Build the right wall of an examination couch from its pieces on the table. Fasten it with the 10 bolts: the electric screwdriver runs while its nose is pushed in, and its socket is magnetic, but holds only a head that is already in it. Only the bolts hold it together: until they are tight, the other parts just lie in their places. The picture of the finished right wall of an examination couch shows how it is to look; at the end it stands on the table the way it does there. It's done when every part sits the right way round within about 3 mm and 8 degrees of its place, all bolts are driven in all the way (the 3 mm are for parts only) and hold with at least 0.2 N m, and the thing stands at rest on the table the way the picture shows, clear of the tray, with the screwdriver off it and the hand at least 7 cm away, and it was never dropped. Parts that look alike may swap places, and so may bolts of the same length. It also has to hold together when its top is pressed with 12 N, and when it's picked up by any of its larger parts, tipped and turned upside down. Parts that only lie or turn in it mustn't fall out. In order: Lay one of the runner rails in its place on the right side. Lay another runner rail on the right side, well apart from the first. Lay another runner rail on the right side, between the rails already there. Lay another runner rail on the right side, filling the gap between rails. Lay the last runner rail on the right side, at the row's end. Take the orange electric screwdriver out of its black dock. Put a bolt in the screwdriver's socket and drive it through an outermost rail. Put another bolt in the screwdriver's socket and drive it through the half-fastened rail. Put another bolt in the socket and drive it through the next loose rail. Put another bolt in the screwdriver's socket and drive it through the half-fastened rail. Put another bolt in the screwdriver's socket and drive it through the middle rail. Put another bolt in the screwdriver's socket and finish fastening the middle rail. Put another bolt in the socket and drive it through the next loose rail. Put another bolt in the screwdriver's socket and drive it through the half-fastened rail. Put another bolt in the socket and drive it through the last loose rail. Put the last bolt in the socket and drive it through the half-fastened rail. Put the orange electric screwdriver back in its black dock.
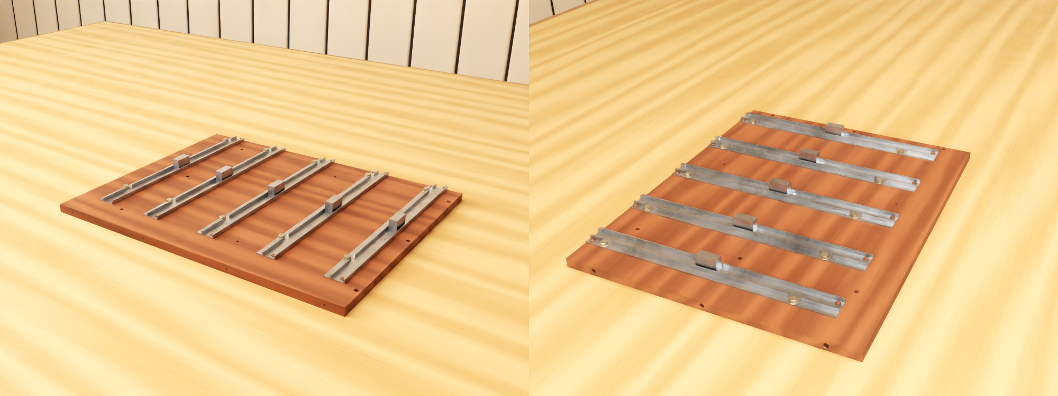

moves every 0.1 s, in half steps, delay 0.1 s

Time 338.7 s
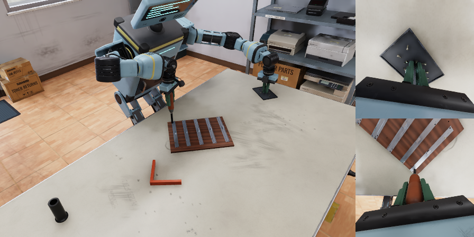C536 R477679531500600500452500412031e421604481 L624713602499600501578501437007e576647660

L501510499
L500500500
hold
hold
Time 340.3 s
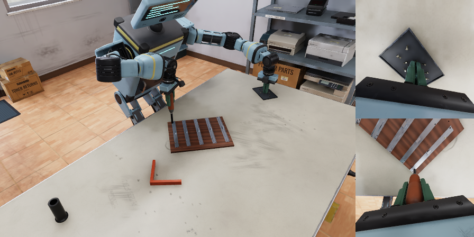C536 R477680531500600499452499412031e422604481 L624713601499600501578501437002e576647660

L500502500500500500505
hold
hold
hold
R499510499 L501502499500500500495
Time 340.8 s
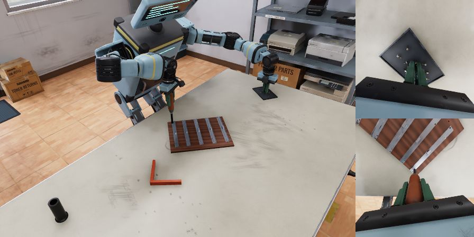C536 R477680531500600499452499412031e422604481 L624713602499600501578501437004e576647660

hold
hold
L500502500
hold
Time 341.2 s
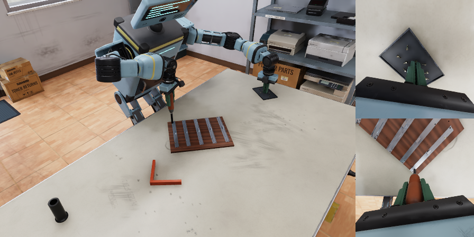C536 R477680531500600500452500412031e422604481 L624713601500600501578501437002e576647660

hold
R500508500
hold
hold
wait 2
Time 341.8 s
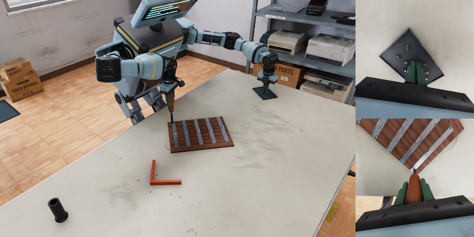C536 R477680531500600499452499412031e422604481 L624713602500600501578501437002e576647660

hold
hold
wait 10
R498506496504500498500 L500498500
R494500489510500495500 L500486500
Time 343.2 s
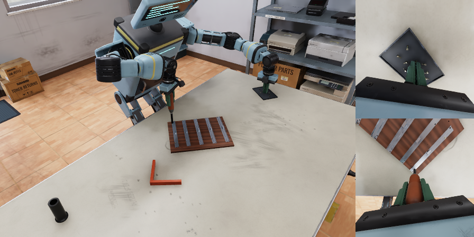C536 R477680531500600500452500412031e421605481 L624713602499600501578501437002e576647661

R489498479519500490500 L498478496497492503500
R483502471526500486500 L494478495493476505500
R483508468530502484500 L485482492492460506500
R480512468532502483500 L472486486489444509500
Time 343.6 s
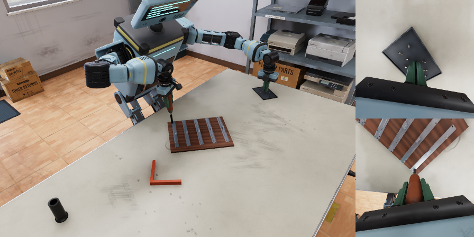C536 R474679525509598518453520414031e402613478 L623708601497600497587501451002e576646663

R483512468530500484500 L462490479488436513500
R486510474526500486500 L451492477488434516500
R489502482518500489500 L446494473490434518500e496500526
R494488495 L442496472490434520500
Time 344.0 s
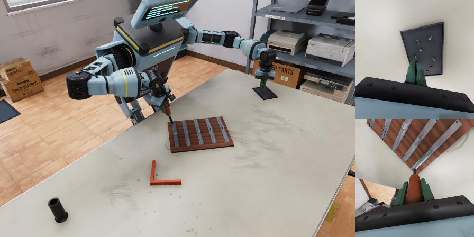C536 R471681519519592535455540420031e386621480 L614706596491599487599508492002e575646668

R501476499503500500500 L442494472491434522500
R507468501e508482500 L443496473491434525500
R519466503501498501500 L445496472493434526500
R543468512502498504500 L443496470494434527500
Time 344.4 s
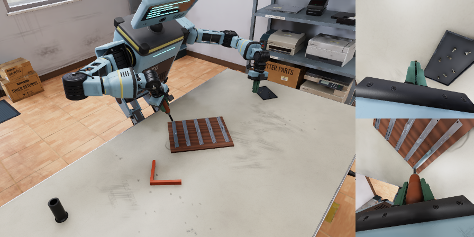C536 R473674519519591537456542420031e387618480 L600705589484595473585527545002e573646673

R562472524e581472487 L441500473497436530500
R582472528503498503500 L446494473496438531500e498510517
R594476530503498503500e609470498 L445496472497438533500
R595480535502498504500 L441500473499440534500
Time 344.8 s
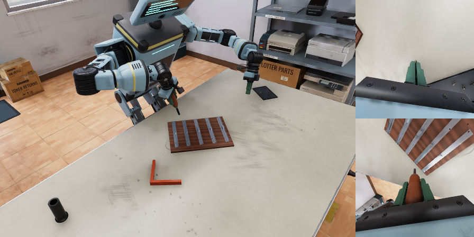C536 R487670524515591540456542421031e408613478 L589705584479591464552542574002e572649676

R598474532501498501500 L445488472498440536500
R595484532503498503500e604486519 L442498475499440540500
R595486532 L443498473502442540500
R597486533501500501500 L443494473504444541500
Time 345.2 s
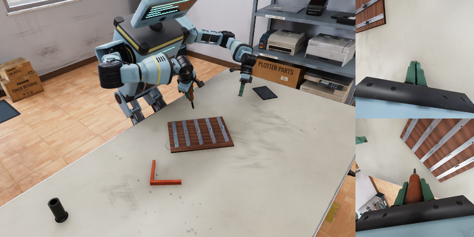C536 R508665531512591541456542420031e432609482 L576703578474584452502550587002e571650678

R598488532503498503500e600498541 L443496473504446544500
R599486533503498503500 L445492472502446545500e502506504
R597486533502498504500 L446492473504448547500
R592484532 L450488474504448547500
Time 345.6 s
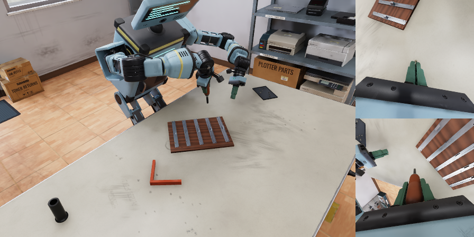C536 R530663539509590542456542420031e454608492 L564702572470576443452539578002e571652678

R579498528501500501500 L449500479508452548500
R571500523503498503500 L458494481507456546500
R552508520 L467496483506464541500
R529516518 L475496489504472531500
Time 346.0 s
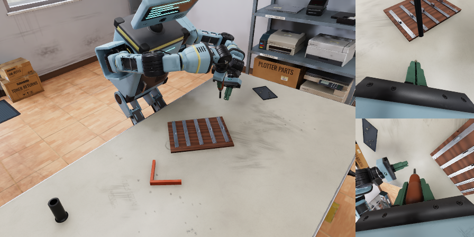C536 R548662546506590544456542420031e469612504 L553701567465567435416509554002e570654678

R516514512500500500500 L484498494503482521500
L493500499502492510500
L499500499
hold
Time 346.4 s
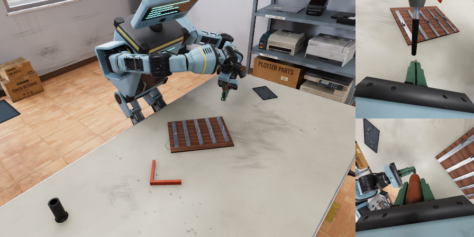C536 R550664547506590544456542420031e471614506 L551701566464565433412500547002e569655679

hold
R500500500
hold
hold
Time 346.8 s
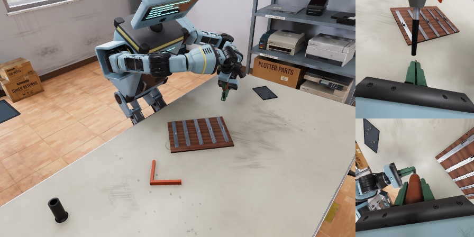C536 R550665547506590544456542420031e471614506 L551701566464565433412500547002e570655678

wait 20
R496506507
R494516513
R496516513
R499510507e503498503
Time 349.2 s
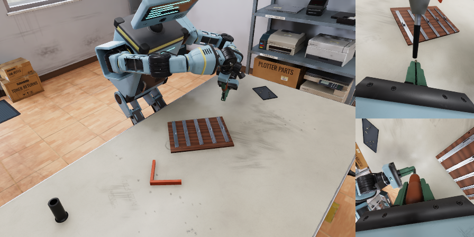C536 R549667549506590544456542420031e471615505 L551701566464565433412500547002e570655678

R497504506 L501498501
R496502504
R486502504498504493500
R479498508492504485500
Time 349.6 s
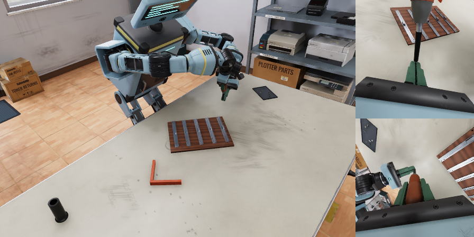C536 R548668550509590543456542421031e469614504 L551701566464565433412500547002e569655679

R478496510489490477500
R483498507487470472500
R489500503484444467500e487502488
R497502500481420464500 Le501500501
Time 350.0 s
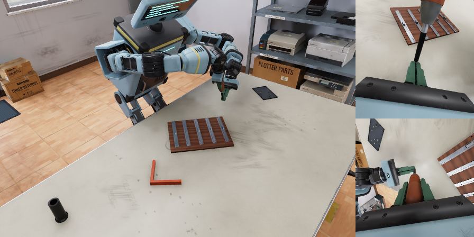C536 R544668552519590538477542412031e463611499 L551700566464565433412500547002e570656679

R500500503478410464500
R501496501477410463500
R500508500481416467500
R500500497484428470500
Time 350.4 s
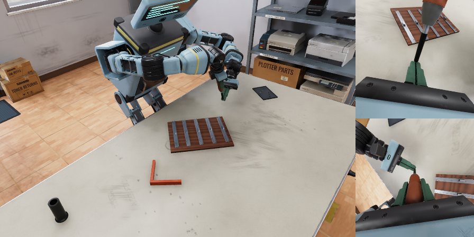C536 R544668552520591538554522419031e464616498 L551700566464565433412500547001e570655678

R500500500489458482500
R499500501495486493500e503494503
hold
R500498500499500501500
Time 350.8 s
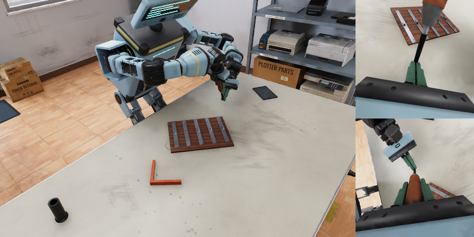C536 R544668552520590537570513430031e464617498 L551700566464565433412500547002e570654678

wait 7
R500500500
hold
hold
hold
hold
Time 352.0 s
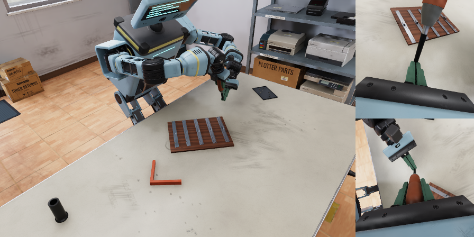C536 R544668552520591537570514430031e464617498 L551700566464565433412500547002e570654678

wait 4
L499500499500500500515
L499500499500500500514
hold
hold
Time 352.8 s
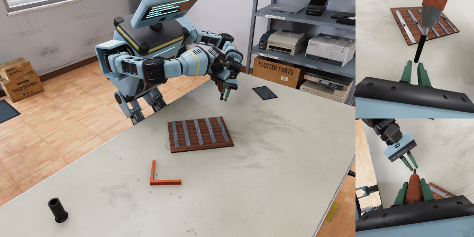C536 R544668552520591537570513430031e464617498 L551700565464565433412500547016e570654678

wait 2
R499496499 L502500504
R498490496 L505502510
R495488493500502500500 L511502515501500499500
R489492485500510506500 L521502519507500495500
R483498474501518511500 L534504522512500492500
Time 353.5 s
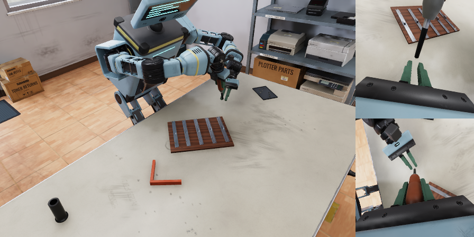C536 R543667551520591537569514429031e463616497 L553701568465566434412500547016e569653680

R475500462501524514500 L548506530518502489500
R465498452499528516500 L562506539521502486500
R457496443498530517500e459480474 L575506548521502486500
R451498435498530517500 L585508555522502487500
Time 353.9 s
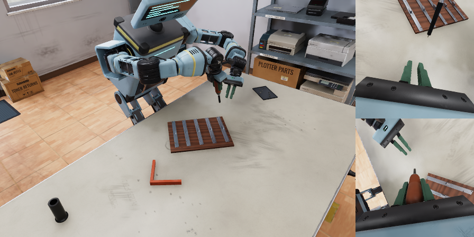C536 R536667540515593532549521415031e456613493 L567702577471578445412502548016e570649682

R448502429499530516500 L591508557522502487500
R448504429499530516500e449490473 L591508557523502486500
R451498432497530516500 L589504556522502485500
R450498430497530516500 L587504556522502485493e508486494
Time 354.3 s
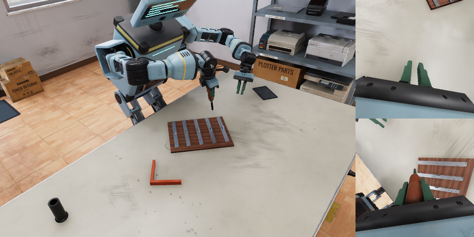C536 R525667525511595528525524406031e445611486 L587704590479589460413502550016e570647683

R449498428498532514500 L589502556522502487500
R449502425498532514500e451490483 L588506558522502487500
R451502429495530514500 L588508558523502486500
R450502430495530514500 L587508556523504486500
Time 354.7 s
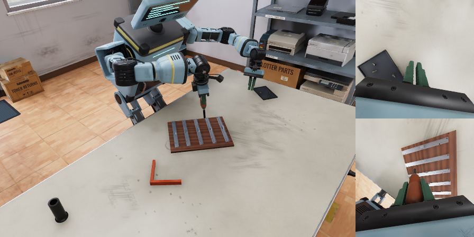C536 R515668511507597524503524403031e434609482 L604704601486595473414502552007e572644680

R447502431495532512500 L584508554522504487500
R450504430495532512500e457492491 L576508550522502487500
R456508436494532513500 L565510542521502486500
R460508443494532513500 L551514533519502488500
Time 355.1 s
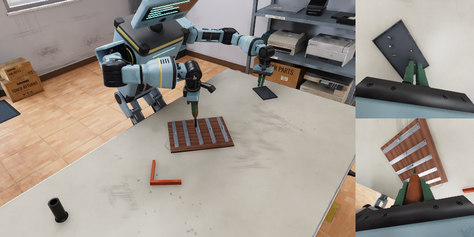C536 R504669495503598519477519405031e425609480 L621706612494599489416501554007e574644674

R466512451495530512500 L532520521515502492500
R475514464495524509500 L518518510510502495500
R488518481496518507500 L506508505504500496500
R493518493497514503500
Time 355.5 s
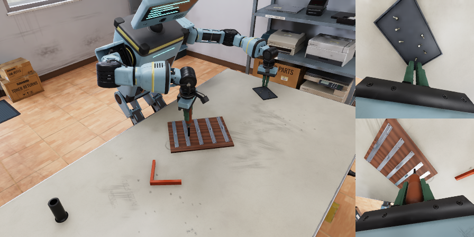C536 R498672486499599515457513411031e422610479 L628709616500600499417500555007e574645671

R496510499
hold
hold
hold
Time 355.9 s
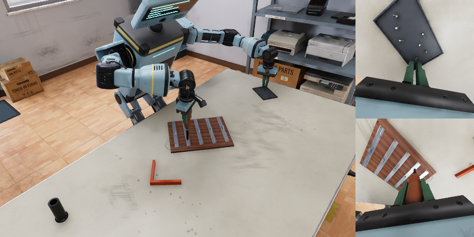C536 R497674486499599514452511413031e421610479 L627709616500600499416501555007e574645672

R503498503499500501500
hold
hold
hold
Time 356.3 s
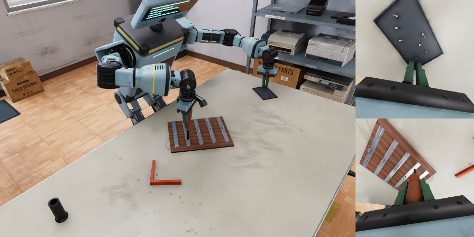C536 R497674486498599513452511413031e422610479 L627709616500600499416501555007e574645672

L500500500
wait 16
R497500500
R494502500
R493504499
R493506499e496498499
R497508500
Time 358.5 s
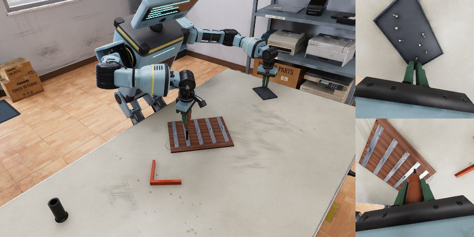C536 R496675486498599513452511413031e420610479 L627709616500600499416501555007e574644671

R500508500
R500510500
R500508500
R499508501
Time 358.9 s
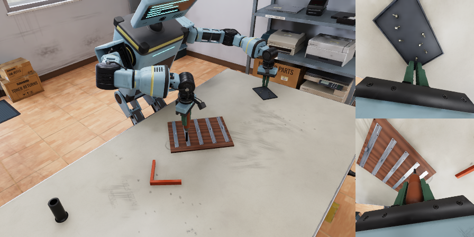C536 R496677486498599513452511413031e421611479 L627710616500600499416501555007e574644671

R500498500 L500500500
R500496500
hold
hold
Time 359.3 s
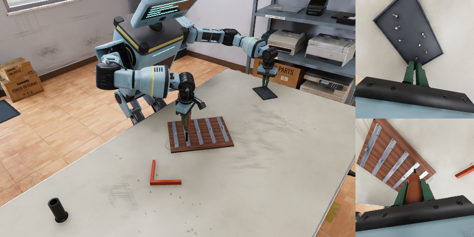C536 R496677486498599513452511413031e421611479 L627710616500600499416501555007e574644671

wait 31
R499500501
hold
R496502504
R498502509
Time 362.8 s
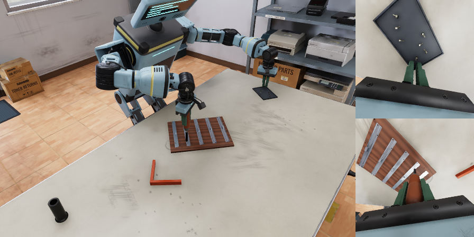C536 R496677486498599513452511413031e420611479 L627709616500600499416501555007e574644671

R498502511497500500500
R498500514490500499500
R495498517486500498500
R497498521483500498500
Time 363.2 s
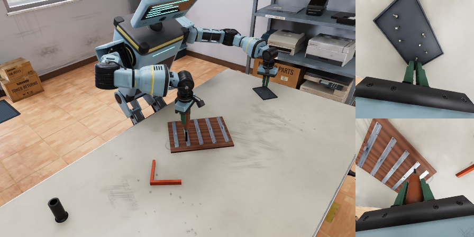C536 R495678489499600506452505412031e419610479 L627710616500600499416501555007e574644671

R499498516487500499500
R499498507
R500498500501500501500
hold
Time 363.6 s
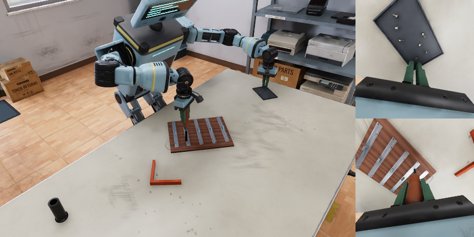C536 R495678491500600500452500412031e420608479 L627710616500600499416501555007e574644671

hold
hold
hold
hold
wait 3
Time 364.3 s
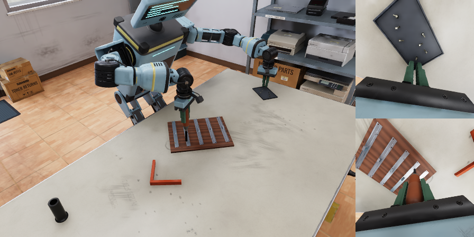C536 R495678491500600500452500412031e420608479 L627710616500600499416501555007e574644671

hold
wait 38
R500502500
R500506500
R500510500
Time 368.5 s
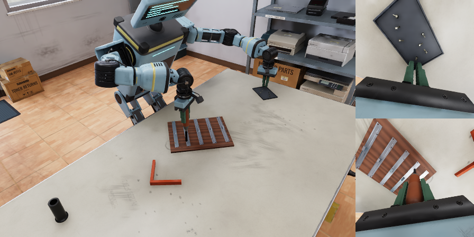C536 R495678491500600500452500412031e420609479 L627709616501600499416501555007e574644671

R499514501
hold
hold
R499510499
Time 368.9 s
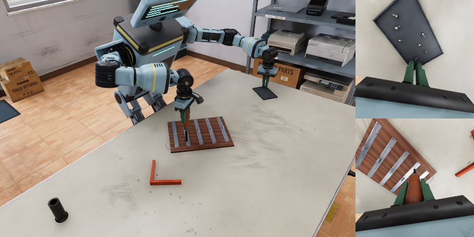C536 R495679491500600500452500412031e420609479 L627709616501600499416501555007e574644671

hold
hold
R497510500
hold
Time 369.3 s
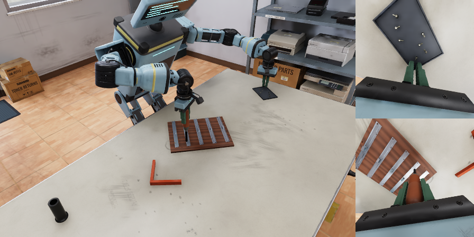C536 R495679491500600500452500412031e420609479 L627710616500600499416501555007e574644671

hold
hold
L500502497
R500512500 L498504496500504500500
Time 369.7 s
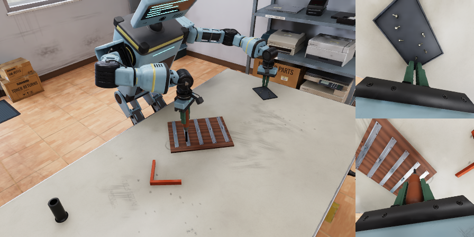C536 R495679491500600500452500412031e420609479 L627710616501600499416501555007e574644671

L497508495501506501500
L498510496
R497510500 L500510497500502500500
L500510500
